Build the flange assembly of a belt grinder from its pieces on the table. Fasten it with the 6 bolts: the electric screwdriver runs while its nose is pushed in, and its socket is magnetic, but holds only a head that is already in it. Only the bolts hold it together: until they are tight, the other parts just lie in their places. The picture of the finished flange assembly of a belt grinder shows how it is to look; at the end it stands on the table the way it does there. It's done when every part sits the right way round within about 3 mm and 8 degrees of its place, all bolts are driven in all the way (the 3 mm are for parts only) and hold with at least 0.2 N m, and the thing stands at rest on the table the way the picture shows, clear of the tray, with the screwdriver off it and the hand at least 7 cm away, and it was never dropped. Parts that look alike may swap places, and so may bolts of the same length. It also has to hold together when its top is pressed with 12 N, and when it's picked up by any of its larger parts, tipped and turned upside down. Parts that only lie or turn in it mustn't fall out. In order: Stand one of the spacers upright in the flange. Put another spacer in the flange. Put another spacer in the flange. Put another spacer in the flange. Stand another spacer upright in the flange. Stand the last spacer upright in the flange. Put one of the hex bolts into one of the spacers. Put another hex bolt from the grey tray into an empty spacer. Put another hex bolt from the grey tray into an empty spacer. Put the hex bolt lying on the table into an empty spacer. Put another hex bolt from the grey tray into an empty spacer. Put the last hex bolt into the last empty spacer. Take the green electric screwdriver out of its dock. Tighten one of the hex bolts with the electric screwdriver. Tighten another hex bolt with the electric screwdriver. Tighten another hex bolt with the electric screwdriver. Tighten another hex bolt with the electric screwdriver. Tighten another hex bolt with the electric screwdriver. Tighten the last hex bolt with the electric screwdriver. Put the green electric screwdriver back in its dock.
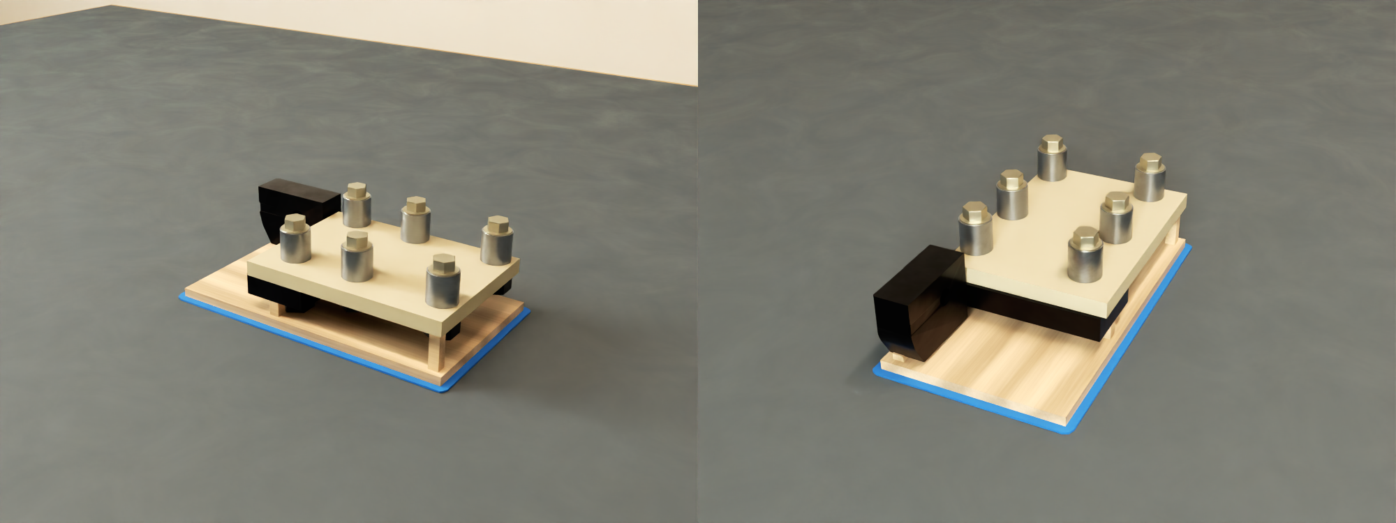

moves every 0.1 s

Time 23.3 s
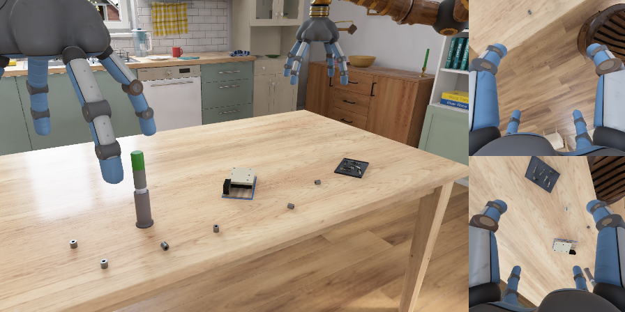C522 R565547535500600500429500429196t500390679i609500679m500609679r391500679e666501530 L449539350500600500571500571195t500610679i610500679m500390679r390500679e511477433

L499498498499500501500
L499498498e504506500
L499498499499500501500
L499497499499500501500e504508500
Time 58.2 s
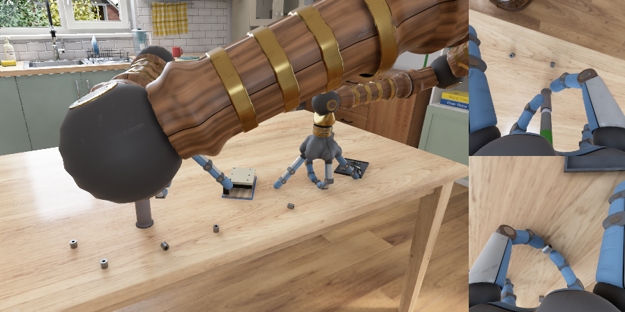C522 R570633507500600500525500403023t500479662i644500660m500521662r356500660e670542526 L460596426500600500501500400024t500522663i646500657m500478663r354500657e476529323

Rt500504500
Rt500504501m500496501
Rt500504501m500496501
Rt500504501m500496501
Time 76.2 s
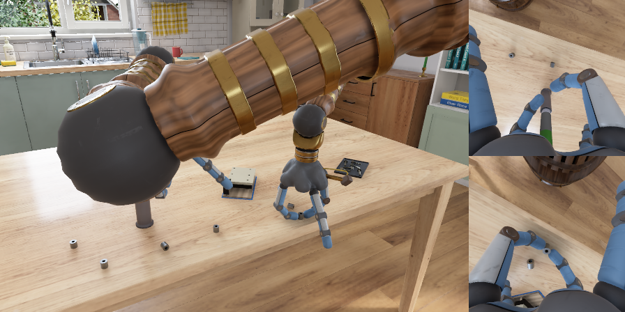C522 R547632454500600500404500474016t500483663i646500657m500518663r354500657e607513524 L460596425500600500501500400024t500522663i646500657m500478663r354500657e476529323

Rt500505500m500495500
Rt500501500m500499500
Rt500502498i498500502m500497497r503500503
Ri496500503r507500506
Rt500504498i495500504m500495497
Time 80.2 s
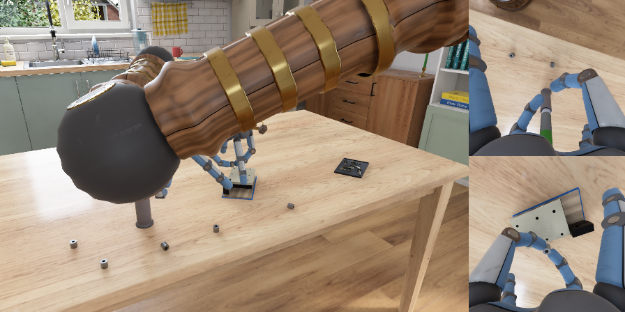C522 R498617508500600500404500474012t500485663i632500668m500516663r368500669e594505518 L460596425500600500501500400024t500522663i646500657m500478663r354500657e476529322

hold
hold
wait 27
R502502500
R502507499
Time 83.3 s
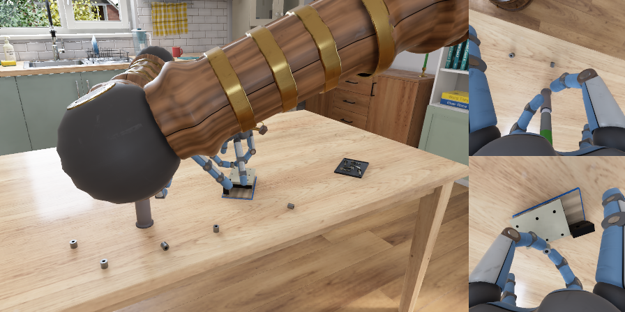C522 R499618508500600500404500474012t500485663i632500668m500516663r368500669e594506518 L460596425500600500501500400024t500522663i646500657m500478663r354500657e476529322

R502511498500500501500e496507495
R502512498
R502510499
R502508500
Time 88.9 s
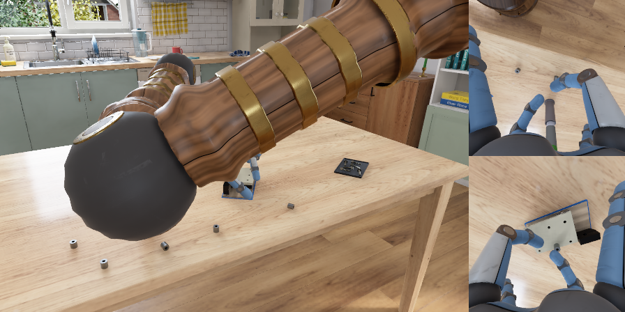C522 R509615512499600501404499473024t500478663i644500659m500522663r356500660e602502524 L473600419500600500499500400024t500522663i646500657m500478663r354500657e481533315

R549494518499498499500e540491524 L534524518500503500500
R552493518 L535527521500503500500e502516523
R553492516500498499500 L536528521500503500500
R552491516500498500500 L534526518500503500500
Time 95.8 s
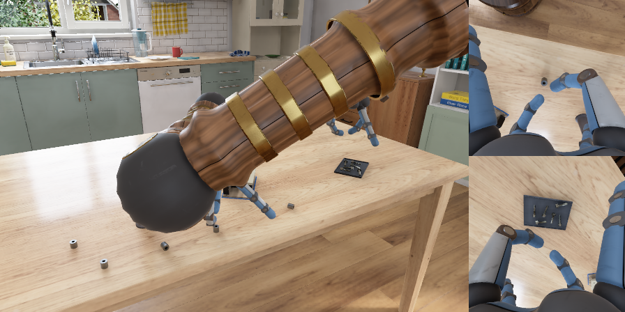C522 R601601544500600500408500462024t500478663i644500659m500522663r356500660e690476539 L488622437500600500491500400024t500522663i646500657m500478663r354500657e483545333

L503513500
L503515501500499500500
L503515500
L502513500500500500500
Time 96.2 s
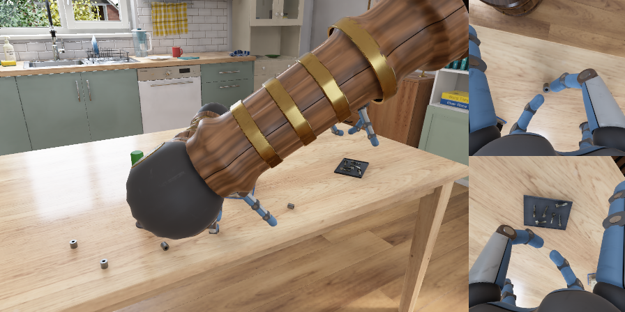C522 R601601544500600500408500462024t500478663i644500659m500522663r356500660e690476539 L489628438500600500492500400024t500522663i646500657m500478663r354500657e485548334

L501510500
L501508500
L500504499
hold
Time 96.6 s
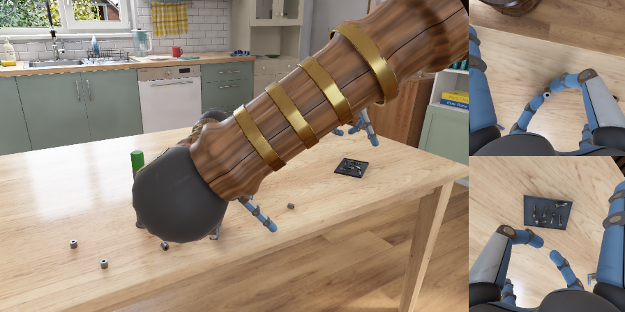C522 R601601544500600500408500462024t500478663i644500659m500522663r356500660e690476539 L489632438500600500492500400024t500522663i646500657m500478663r354500657e486549335

Lt500499500
Lt500495500m500505500
hold
Lt500495500m500505500
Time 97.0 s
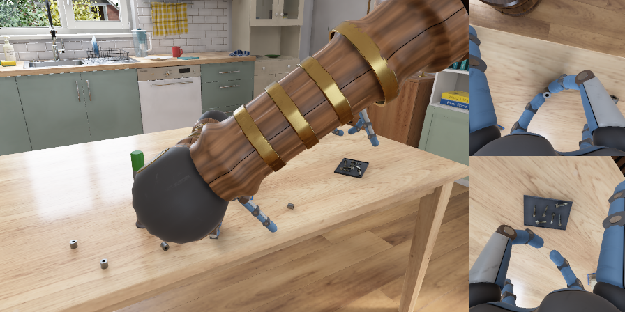C522 R601601544500600500408500462024t500478663i644500659m500522663r356500660e690476539 L489632438500600500492500400016t500518663i646500657m500482663r354500657e486549335

Lt500495500m500505500
Lt500495500m500505500
Lt500499499m500501499
Lt500498498i497500503m500503497r503500503
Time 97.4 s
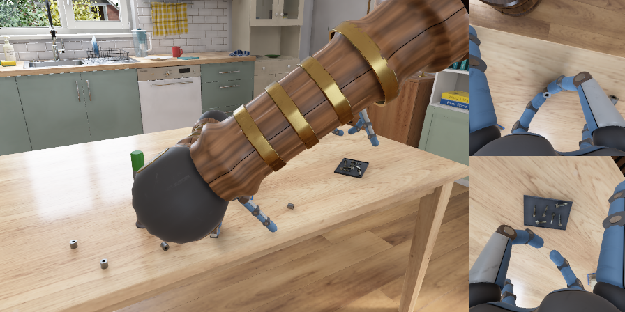C522 R601601544500600500408500462024t500478663i644500659m500522663r356500660e690476539 L489632438500600500492500400012t500516664i646500657m500484664r354500657e486549335

Li494500505r506500505
Lt500497498i494500505m500505497r506500505
Li495500504r505500504
Lt500497498i494500504m500504498r506500504
Li494500505r506500505
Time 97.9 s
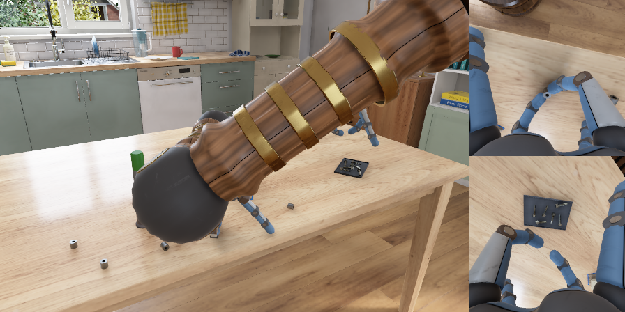C522 R601601544500600500408500462024t500478663i644500659m500522663r356500660e690476539 L489632438500600500492500400011t500515663i639500663m500484663r361500663e486549335

Li494500504r506500504
Li495500503r505500503
Li499500501r502500501
Li498500501r503500502
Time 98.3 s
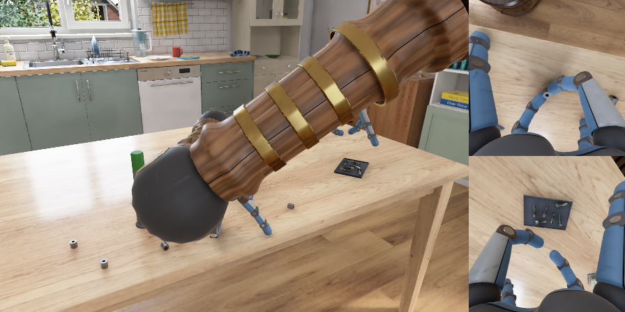C522 R601601544500600500408500462024t500478663i644500659m500522663r356500660e690476539 L489632438500600500492500400011t500515663i634500667m500484663r366500667e486549335

hold
Li499500500
Li498500501
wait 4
L501497500
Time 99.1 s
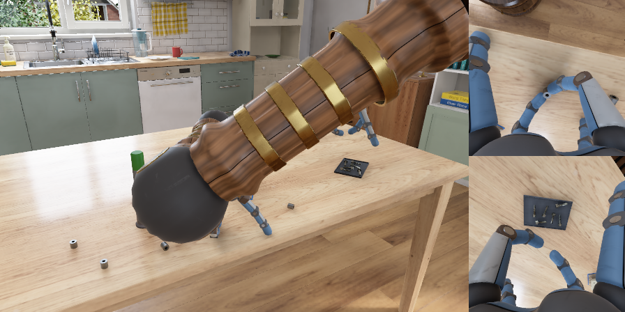C522 R601601544500600500408500462024t500478663i644500659m500522663r356500660e690476539 L489632438500600500492500400011t500515663i633500667m500484663r366500667e486549335

L501491500
L503486505
L506483514
L509485526
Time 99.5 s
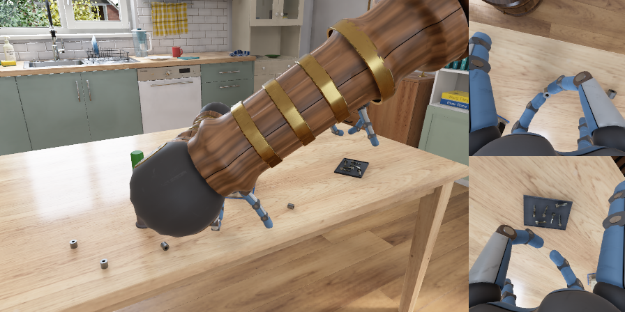C522 R601601544500600500408500462024t500478663i644500659m500522663r356500660e690476539 L490628440500600500492500400011t500515663i632500668m500484663r368500668e485548337

L512490536e495496540
L516493542
L516493545
L517493546
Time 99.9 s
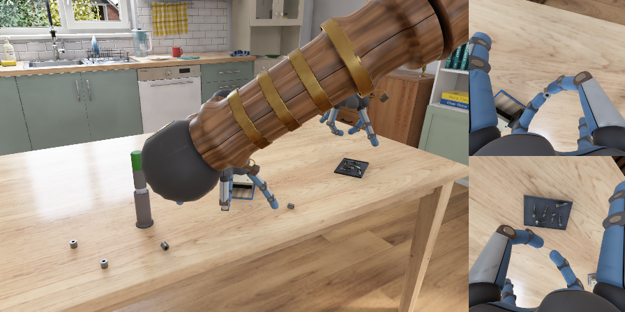C522 R601601544500600500408500462024t500478663i644500659m500522663r356500660e690476539 L496623459500600499492499400011t500515663i632500668m500484663r368500668e484547356

L518493546e505494550
L518493546
L517492547
L516492547
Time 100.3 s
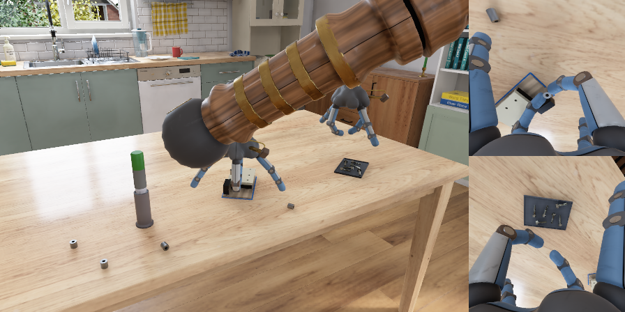C522 R601601544500600500408500462024t500478663i644500659m500522663r356500660e690476539 L504620480501600499492499400011t500515663i632500668m500484663r368500668e487544378

L516492546e513487549
L514492543
L511493537
L508495528
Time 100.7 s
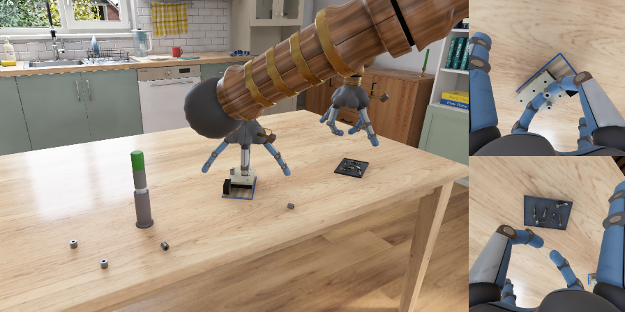C522 R601601544500600500408500462024t500478663i644500659m500522663r356500660e690476539 L510618500501600499492499400011t500515663i632500668m500484663r368500668e493539397

L506496519
L503497510
L501498503
hold
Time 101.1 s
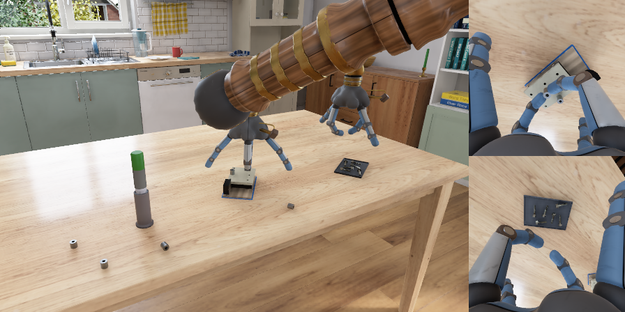C522 R601601544500600500408500462024t500478663i644500659m500522663r356500660e690476539 L512617506500600499492499400011t500515663i632500668m500484663r368500668e496537403

hold
hold
hold
hold
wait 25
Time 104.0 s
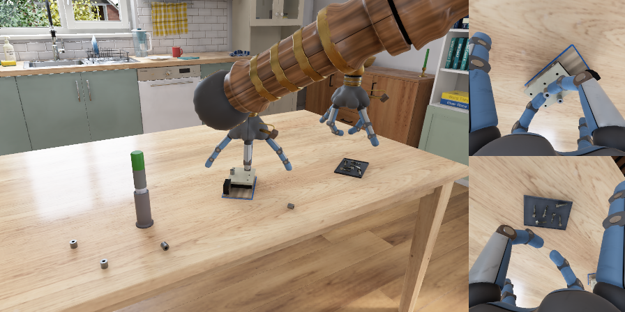C522 R601601544500600500408500462024t500478663i644500659m500522663r356500660e690476539 L511617506500600500492500400011t500515663i632500668m500484663r368500668e496537402

L501501499
L502505500
L503509501
L503511501
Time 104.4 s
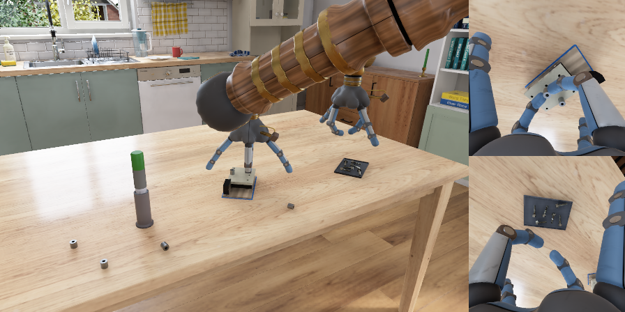C522 R601601544500600500408500462024t500478663i644500659m500522663r356500660e690476539 L512620506500600500492500400011t500515663i632500668m500484663r368500668e497538403

L502511499
L501508498
L500505499t500498499m500503499e502498504
Lt500499500m500501500
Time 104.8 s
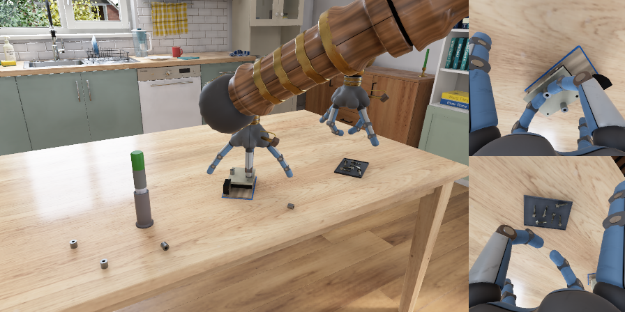C522 R601601544500600500408500462024t500478663i644500659m500522663r356500660e690476539 L513623507500600500492500400012t500515663i632500668m500484663r368500668e498539404

Lt500501500m500499500
Lt500502499m500499499
Lt500503499m500498499
Lt500503500m500497500
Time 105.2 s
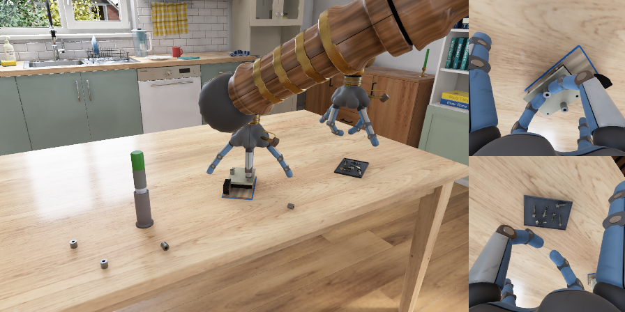C522 R601601544500600500408500462024t500478663i644500659m500522663r356500660e690476539 L513623507500600500492500400016t500518663i632500668m500482663r368500668e498539404

Lt500505500i504500497m500495500r496500497
Li509500494m500496500r491500494
Li511500492r489500492
Li509500493r491500493
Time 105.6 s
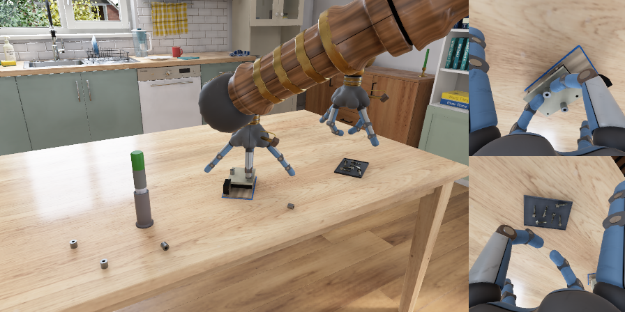C522 R601601544500600500408500462024t500478663i644500659m500522663r356500660e690476539 L513623507500600500492500400024t500522663i641500662m500478663r358500662e498539404

Li506500495r495500495
Lr496500496
Lr495500496
Li501500499r497500497
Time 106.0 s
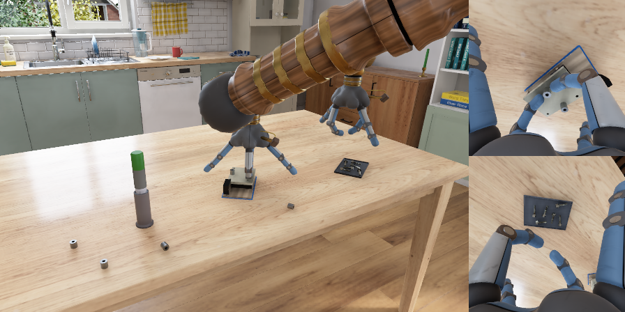C522 R601601544500600500408500462024t500478663i644500659m500522663r356500660e690476539 L513623507500600500492500400024t500522663i645500658m500478663r357500660e498539404

Lr495500496
Lr498500498
hold
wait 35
L500493498
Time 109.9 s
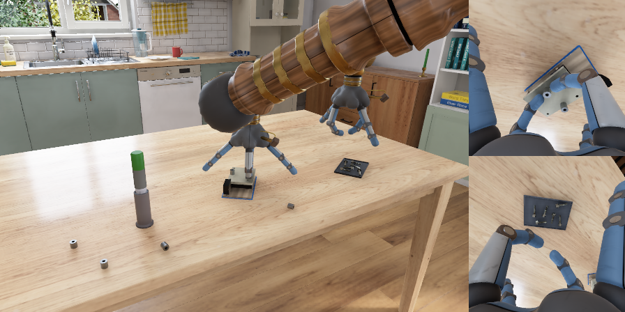C522 R601601544500600500408500462024t500478663i644500659m500522663r356500660e690476539 L513623507500600500492500400024t500522663i646500658m500478663r354500658e498539404

L499486498
L498478497
L498472496
L495463492500499500500
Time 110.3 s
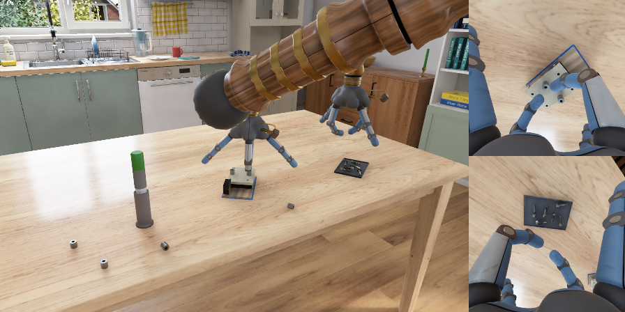C522 R601601544500600500408500462024t500478663i644500659m500522663r356500660e690476539 L512615506500600500492500400025t500522663i646500658m500478663r354500658e495537402

L491456488500498500500e485483494
L489452486500497500500
L488451486499497499500
L489451486499498499500
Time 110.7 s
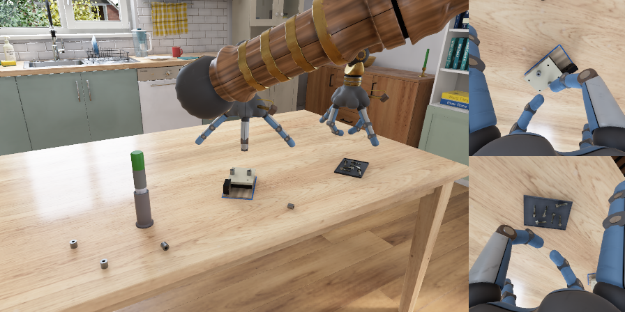C522 R601601544500600500408500462024t500478663i644500659m500522663r356500660e690476539 L508595501500600501496501400025t500522663i646500658m500478663r354500658e488530397

L489451487499498500500e487478496
L486454484499497500500
L481457479499497500500e482475487
L476466471499497499500e477471477
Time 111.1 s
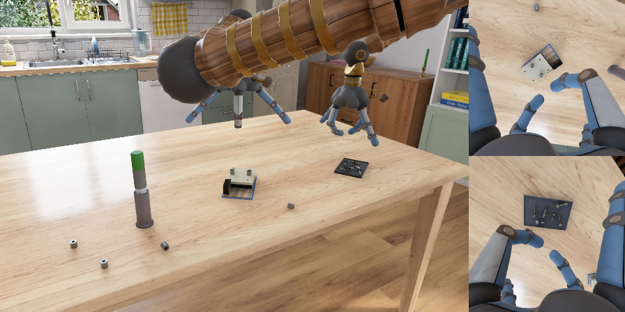C522 R601601544500600500408500462024t500478663i644500659m500522663r356500660e690476539 L502575494500600500500500400025t500522663i646500658m500478663r354500658e481521392

L472475464499497499500
L469485460499497499500e479479463
L468494458500497500500e481481459
L466498457500497500500
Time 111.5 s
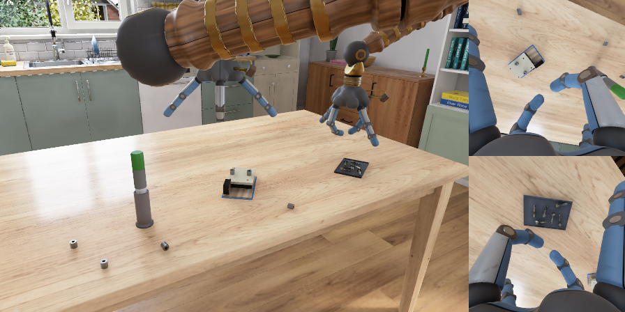C522 R601601544500600500408500462024t500478663i644500659m500522663r356500660e690476539 L489568478499600501504501400025t500522663i646500658m500478663r354500658e472512375

L467501457499497499500e491500460
L466501458
L465499458499498500500
L466499457500497500500e496500460
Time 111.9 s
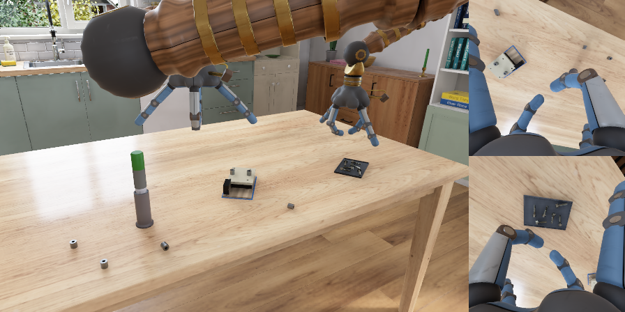C522 R601601544500600500408500462024t500478663i644500659m500522663r356500660e690476539 L474568460500600500507500400025t500522663i646500658m500478663r354500658e468513356

L467499457500497500500
L467499458499497500500
L467499459499497500500e500498467
L466499459
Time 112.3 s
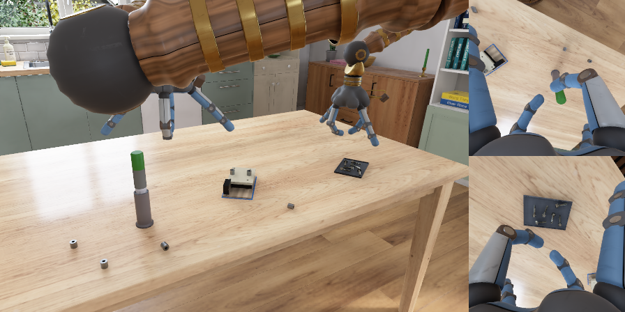C522 R601601544500600500408500462024t500478663i644500659m500522663r356500660e690476539 L459568441500600500512500401025t500522663i646500658m500478663r354500658e468512338

L466499459500498500500
L467503459500497500500e504499470
L467508459499497500500
L470517463499497500500
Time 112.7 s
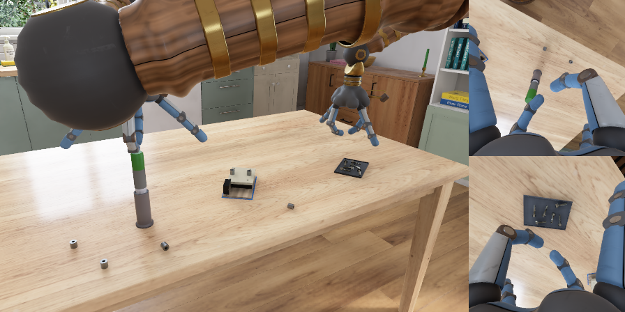C522 R601601544500600500408500462024t500478663i644500659m500522663r356500660e690476539 L444570424501600500515500401025t500522663i646500658m500478663r354500658e470512323

L473527467500497501500e508511480
L478537474500497501500
L484543480500497501500
L488547484500497501500e508520496
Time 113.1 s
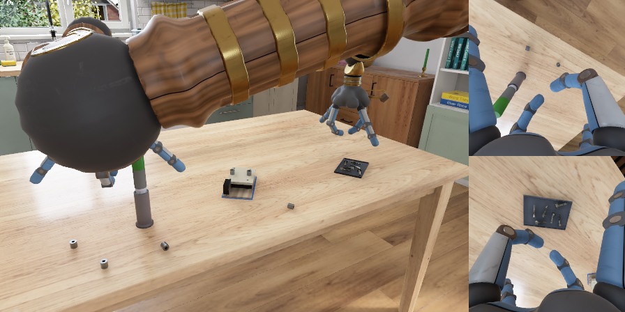C522 R601601544500600500408500462024t500478663i644500659m500522663r356500660e690476539 L434585412501600500520500402025t500522663i646500658m500478663r354500658e474520315

L489548485500497501500
L490548485500497501500
L491547485500497501500e513529501
L492543486500498501500
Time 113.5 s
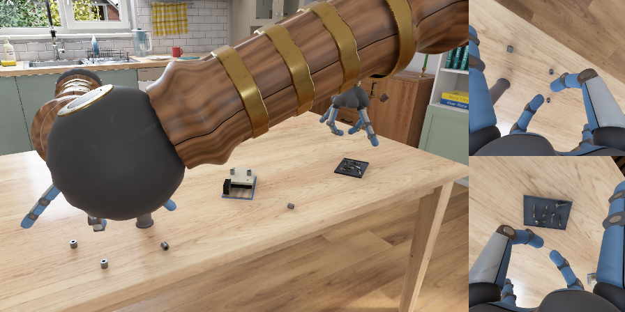C522 R601601544500600500408500462024t500478663i644500659m500522663r356500660e690476539 L429607405501600500524500403025t500522663i646500658m500478663r354500658e479530314

L493537488500498501500
L495527491
L498518494500499501500
L499508497
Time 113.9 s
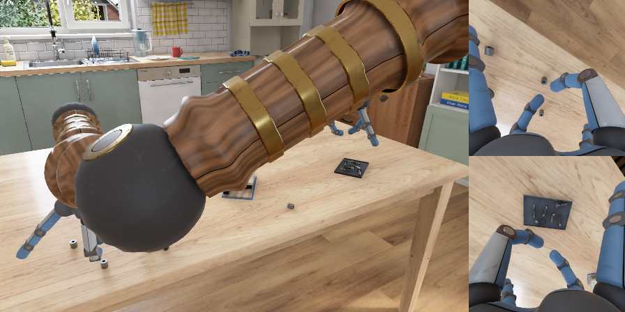C522 R600601544500600500408500462024t500478663i644500659m500522663r356500660e690476539 L427620401501600500526500403025t500522663i646500658m500478663r354500658e482536314

hold
hold
hold
hold
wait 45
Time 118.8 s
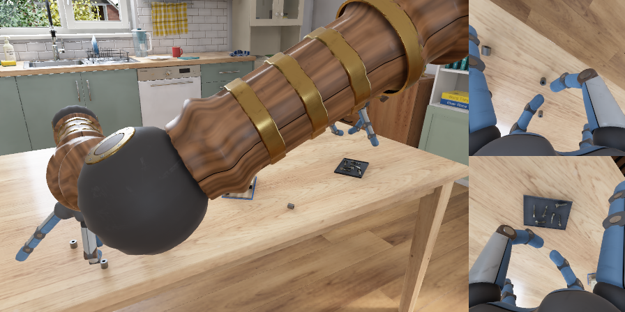C522 R601601544500600500408500462024t500478663i644500659m500522663r356500660e690476539 L427620401500600500526500403025t500522663i646500658m500478663r354500658e483536314

L502503502
L505508505
L505512505
L502513503e499503507
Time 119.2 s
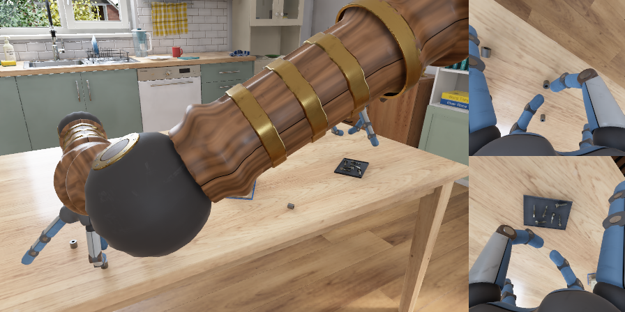C522 R601601544500600500408500462024t500478663i644500659m500522663r356500660e690476539 L428625403500600500526500403025t500522663i646500658m500478663r354500658e483538315

L500513501
L500513499
L501513499
L501511500
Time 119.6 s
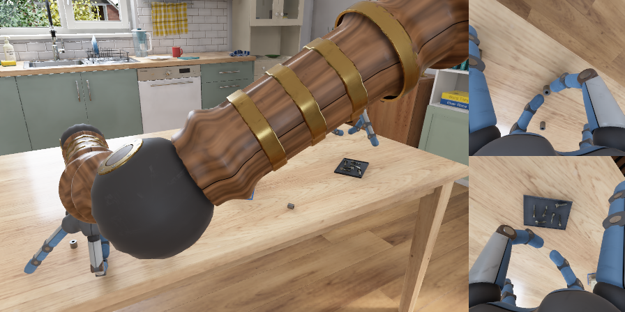C522 R601601544500600500408500462024t500478663i644500659m500522663r356500660e690476539 L428631403500600500526500403025t500522663i646500658m500478663r354500658e484540317

L501507500
hold
hold
Lt500498500m500502500
Lt500495500m500505500
